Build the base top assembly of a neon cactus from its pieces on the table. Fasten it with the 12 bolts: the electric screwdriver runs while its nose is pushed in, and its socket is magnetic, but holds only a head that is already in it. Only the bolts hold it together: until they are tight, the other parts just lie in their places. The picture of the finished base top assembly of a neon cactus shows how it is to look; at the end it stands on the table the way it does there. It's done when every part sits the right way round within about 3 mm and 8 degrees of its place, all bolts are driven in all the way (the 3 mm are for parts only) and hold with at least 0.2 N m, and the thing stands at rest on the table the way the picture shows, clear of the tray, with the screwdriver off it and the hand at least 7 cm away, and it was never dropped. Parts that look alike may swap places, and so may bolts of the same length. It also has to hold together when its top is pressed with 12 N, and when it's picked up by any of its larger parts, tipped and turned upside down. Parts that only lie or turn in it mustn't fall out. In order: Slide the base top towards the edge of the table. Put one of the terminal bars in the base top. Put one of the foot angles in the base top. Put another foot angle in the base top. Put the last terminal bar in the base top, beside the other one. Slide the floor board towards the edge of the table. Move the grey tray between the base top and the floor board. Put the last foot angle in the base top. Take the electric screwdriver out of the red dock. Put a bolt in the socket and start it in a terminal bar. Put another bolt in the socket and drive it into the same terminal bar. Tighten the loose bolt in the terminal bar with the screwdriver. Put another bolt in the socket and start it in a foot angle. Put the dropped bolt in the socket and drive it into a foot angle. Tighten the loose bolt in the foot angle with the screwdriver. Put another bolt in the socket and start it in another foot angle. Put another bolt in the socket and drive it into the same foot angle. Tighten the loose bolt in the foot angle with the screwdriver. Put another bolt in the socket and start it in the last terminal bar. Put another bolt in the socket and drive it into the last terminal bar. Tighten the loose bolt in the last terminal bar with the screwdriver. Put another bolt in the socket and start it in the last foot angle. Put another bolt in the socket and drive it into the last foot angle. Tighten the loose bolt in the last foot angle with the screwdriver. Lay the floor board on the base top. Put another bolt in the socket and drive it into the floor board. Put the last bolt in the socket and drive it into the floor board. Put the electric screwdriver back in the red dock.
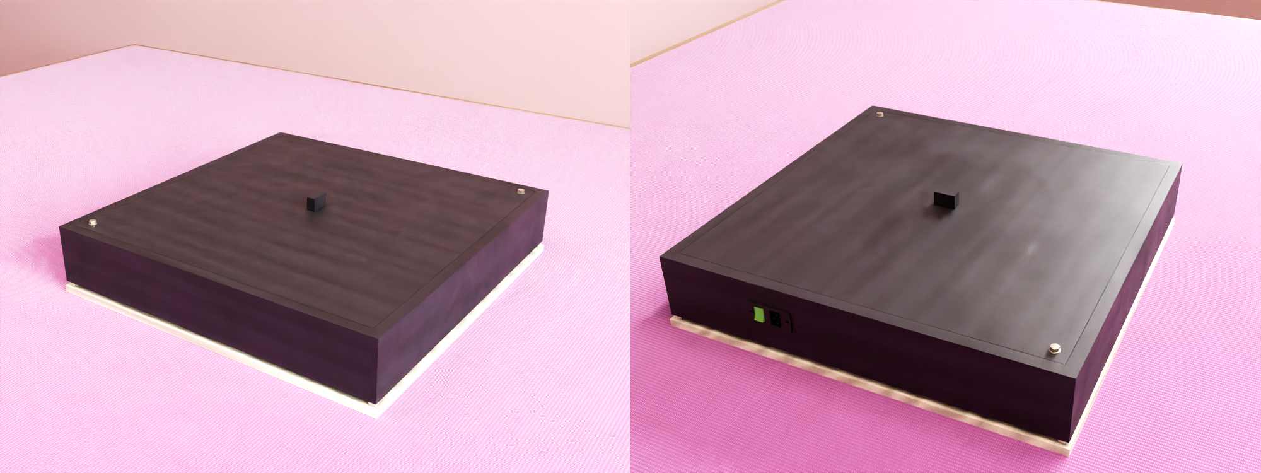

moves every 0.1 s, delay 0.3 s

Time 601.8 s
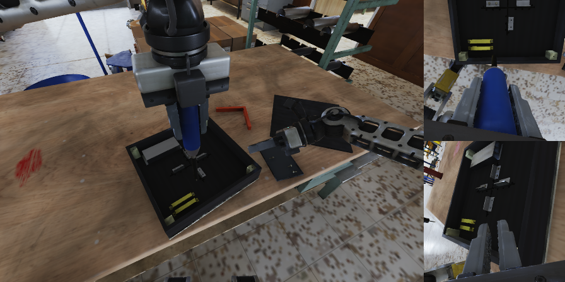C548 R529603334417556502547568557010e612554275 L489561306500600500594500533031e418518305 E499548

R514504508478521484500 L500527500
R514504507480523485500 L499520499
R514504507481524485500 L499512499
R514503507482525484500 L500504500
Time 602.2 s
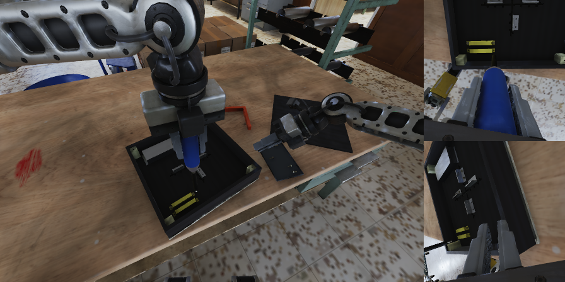C548 R534605337430571501570569521010e611547279 L489572306500600500594500533031e417525305 E499548

R515503507483526484500
R515503507485526485500
R515504507487527485500
R513504506488528485500
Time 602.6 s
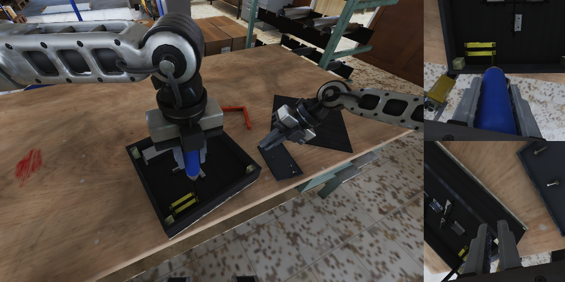C548 R541606341450587501583548471010e609542283 L489577306500600500594500533031e417527306 E499548

R512505505490529484500
R509509503492529484500
R506512502494530485500e486492513
R504514501495530485500
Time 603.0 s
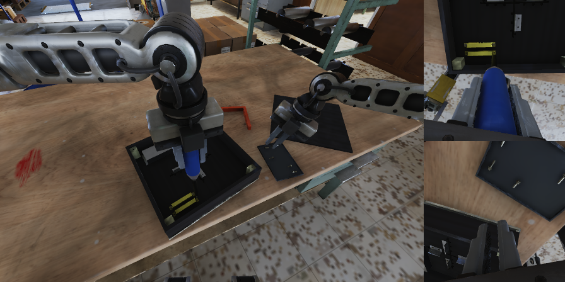C548 R546608343468595501573525436010e606537288 L489577306500600500594500533031e417527306 E499548

R503516501497528486500
R503523499498522489500
R502526499499515493500
R501523498499508496500
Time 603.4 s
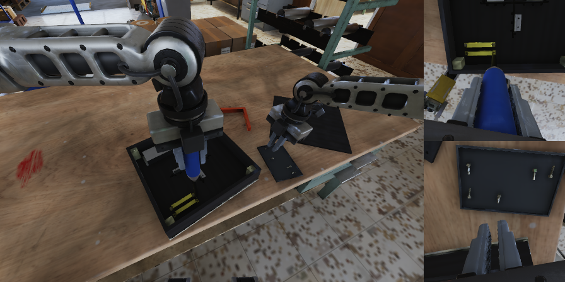C548 R548615344490600501542505410010e599537294 L489579306500600500594500533031e417527306 E499548

R500517499
hold
hold
hold
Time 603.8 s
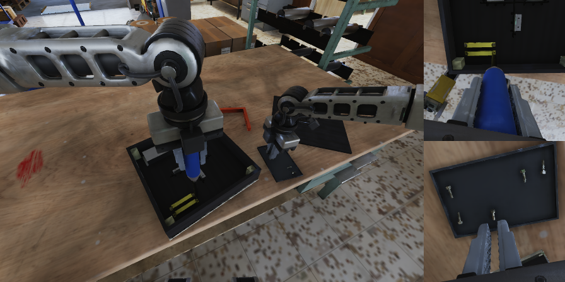C548 R549624343500600500525500403010e595541296 L489579306500600500594500533031e417527306 E499548

R500500500
hold
hold
hold
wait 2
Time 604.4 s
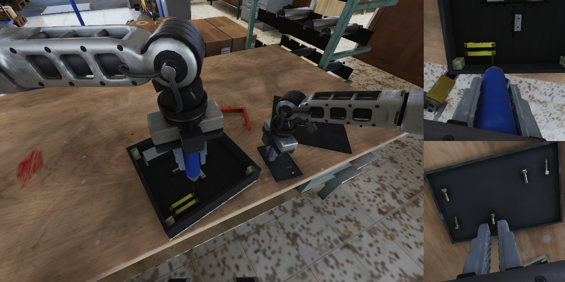C548 R549626343500600500525500403010e595541296 L489579306500600500594500533031e417527306 E499548

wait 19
R500501500 L500501500
R500503500 L500505500
R500505500 L500508500
R500506500 L500510501
R500506500 L499510500
R500506500 L499508500
R501504500 L500505499
